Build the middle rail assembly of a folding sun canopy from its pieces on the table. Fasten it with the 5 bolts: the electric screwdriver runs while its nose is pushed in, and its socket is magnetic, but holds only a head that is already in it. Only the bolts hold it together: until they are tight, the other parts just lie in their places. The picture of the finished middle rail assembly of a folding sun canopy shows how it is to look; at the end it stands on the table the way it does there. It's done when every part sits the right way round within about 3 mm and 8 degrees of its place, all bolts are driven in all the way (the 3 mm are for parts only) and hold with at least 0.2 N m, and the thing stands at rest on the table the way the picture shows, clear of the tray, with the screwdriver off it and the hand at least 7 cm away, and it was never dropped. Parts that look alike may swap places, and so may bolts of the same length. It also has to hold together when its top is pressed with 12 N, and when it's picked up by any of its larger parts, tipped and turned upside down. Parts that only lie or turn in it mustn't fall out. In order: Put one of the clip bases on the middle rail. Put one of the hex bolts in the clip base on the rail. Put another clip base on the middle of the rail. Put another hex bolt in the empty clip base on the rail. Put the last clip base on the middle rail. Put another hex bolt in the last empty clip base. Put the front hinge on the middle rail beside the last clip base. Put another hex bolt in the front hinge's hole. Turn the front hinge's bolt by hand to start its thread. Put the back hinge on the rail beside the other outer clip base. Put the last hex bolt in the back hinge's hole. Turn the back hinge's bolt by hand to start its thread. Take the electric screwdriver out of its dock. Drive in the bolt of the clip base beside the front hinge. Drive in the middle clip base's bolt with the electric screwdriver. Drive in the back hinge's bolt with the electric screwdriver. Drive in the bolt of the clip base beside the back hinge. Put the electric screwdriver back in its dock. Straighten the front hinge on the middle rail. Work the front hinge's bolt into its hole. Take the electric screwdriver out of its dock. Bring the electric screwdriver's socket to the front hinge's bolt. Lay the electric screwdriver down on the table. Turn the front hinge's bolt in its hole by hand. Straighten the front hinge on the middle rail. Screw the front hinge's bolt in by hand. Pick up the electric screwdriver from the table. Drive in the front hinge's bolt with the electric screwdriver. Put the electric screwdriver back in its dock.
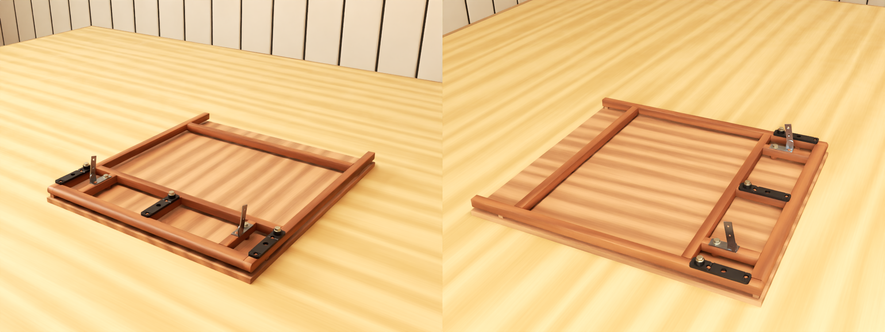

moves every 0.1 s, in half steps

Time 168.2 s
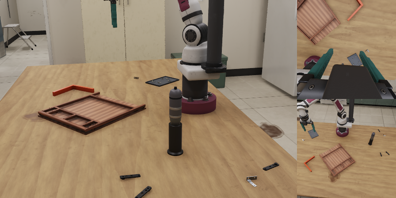C519 R464548637500600501486499599080

hold
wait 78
R497500497
R492498492
R482500481502496500500
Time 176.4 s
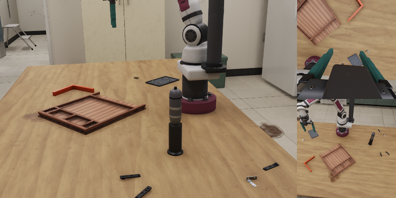C519 R463548636500600501485499599080

R466504468503494503500
R450510452503492505460
R437516434505490505460
R431518423505488507460
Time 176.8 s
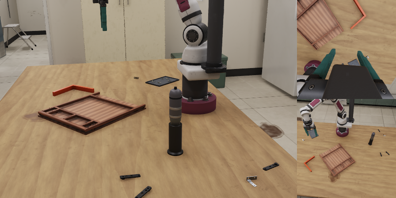C519 R452551624498600505479495598059

R431520417505488507466
R435522415502490509500
R442524413502488509500
R449524410502488509500
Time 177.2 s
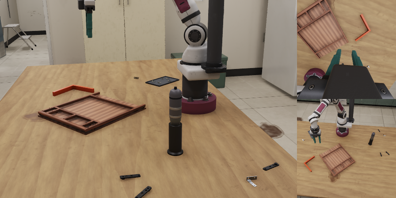C519 R440555607493599507471491595032

R451524407500488510500
R457526402500488510500
R462528397500490510500
R465528394498490510500
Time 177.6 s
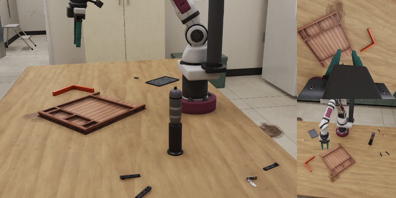C519 R431561586486599508465488593032

R469528394498488510500
R475530394498488508500
R482528391498488508500
R486528392496490509500
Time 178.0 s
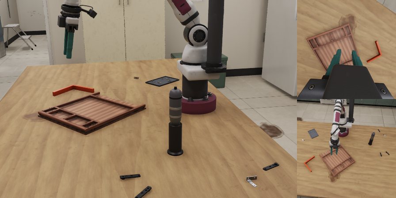C519 R426567564480598507458486590032

R490528391496490509500
R496530390494490509500
R501530389494488507500
R506530391494488507500
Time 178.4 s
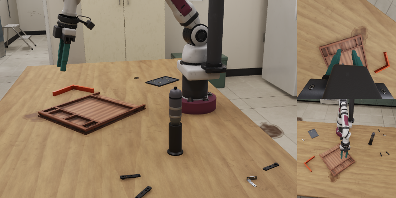C519 R425573542475597503452485587032

R510526394494488507500
R516526395494490507500
R520526396492490506500
R524528395492490506500
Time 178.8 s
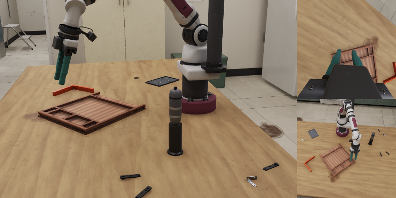C519 R429579520471596498447486584032

R528530394492488506500
R532530395492488506500
R536530397492490506500
R542530399491490504500
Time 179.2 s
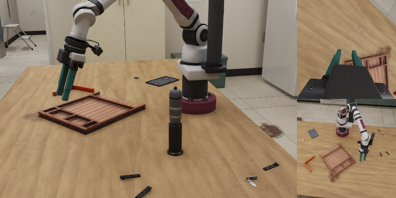C519 R436585499467594492442486580032

R547532400491490504500
R551532403491488504500
R554532408491488504500
R557532411491490502500
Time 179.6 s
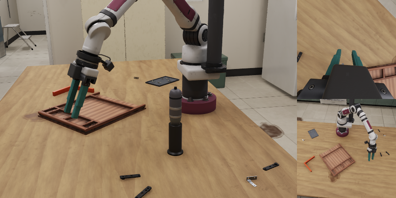C519 R446592479465592485436488576032

R562530409491490502500
R566528410491490502500
R568526417489488502500
R572528420489490502500
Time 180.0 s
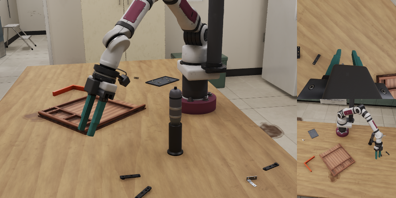C519 R460597462465591477431491572032

R577530423489490502500
R580532426490490500500
R582534426490488500500
R583534431492488500500
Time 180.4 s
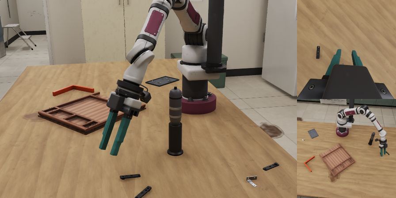C519 R476604446466589470426494567032

R587534434490490500500
R586534440490490498500
R579538448492490498500
R562538461494492499500
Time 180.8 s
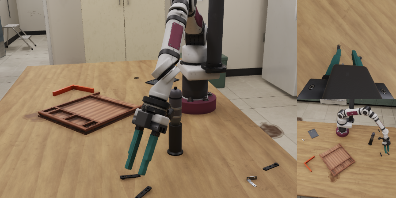C519 R493612435468587463422498563032

R543538475494496499500
R524532485496496499500
R512524494
R502514498
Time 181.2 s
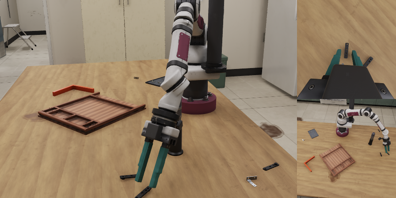C519 R498618432469587461421499561032

hold
hold
hold
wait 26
R500502500500500500497
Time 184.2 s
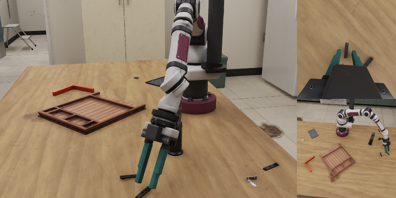C519 R498618432469587461421499561032

R502504500500502500508
R502506500
R504506501
R503506503
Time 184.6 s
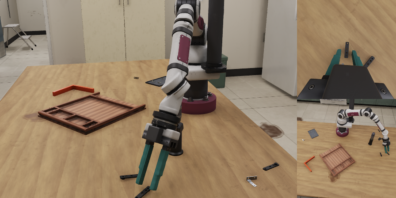C519 R498619432469587461421499562030

R502506502
R500508500500502500497
R500508500
R500510502
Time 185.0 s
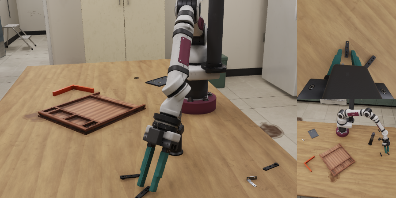C519 R498621432468587461422499562027

R500510502500500500497
R500508500
R500506500
R500500500
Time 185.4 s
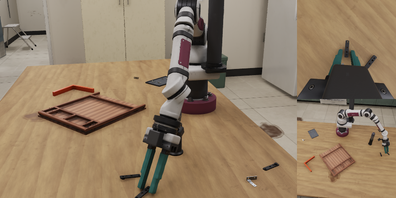C519 R498622433468587461422499562024

hold
hold
R500500500500500500503
R500500500500500500503
R500500500500500500503
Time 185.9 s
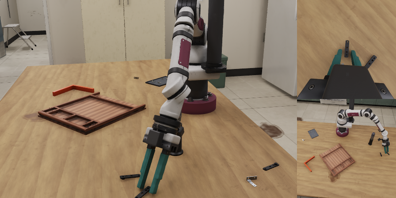C519 R498622433469587461422499562027

R500500500500500500497
hold
R500500500500500500497
hold
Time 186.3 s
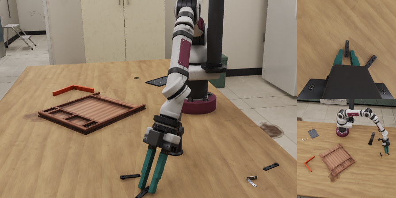C519 R498622433468587461422499562021

R500500500500500500497
hold
R500500500500500500497
hold
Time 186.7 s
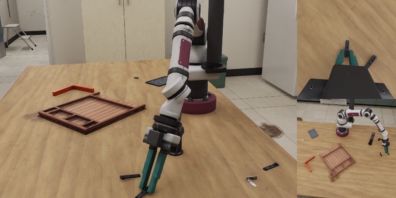C519 R498622433468587461422499562015

R500500500500500500497
hold
R498500500500500500497
hold
